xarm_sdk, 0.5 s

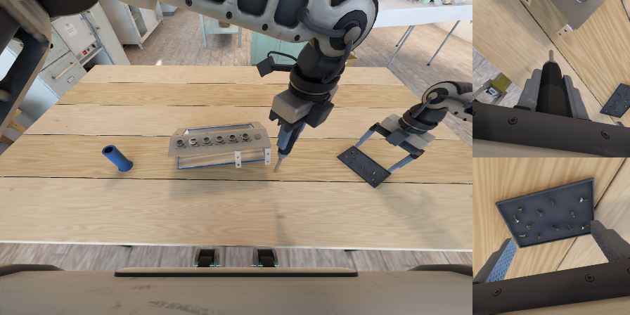R 417 -454 64, -7 11 -99, -85 -53 0, 104. L 351 -116 216, 0 0 -100, 60 -80 0, 28. Base. Head 0 55. Camera 112 0 488, 57 0 -82, 0 -100 0
right.set_servo_cartesian([417.5, -454.3, 63.6, -180.0, 7.7, -57.8])
right.set_gripper_position(805)
left.set_servo_cartesian([351.0, -116.3, 216.5, -179.8, -0.1, 37.1])
left.set_gripper_position(217)
base.move(0.0, 0.0, 0.0)
head.move(0.0, 55.0)

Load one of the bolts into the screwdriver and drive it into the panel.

right.set_servo_cartesian([417.3, -453.9, 64.1, -179.9, 7.7, -57.8])
left.set_servo_cartesian([350.0, -120.3, 202.5, -180.0, -0.1, 37.1])
left.set_gripper_position(2)
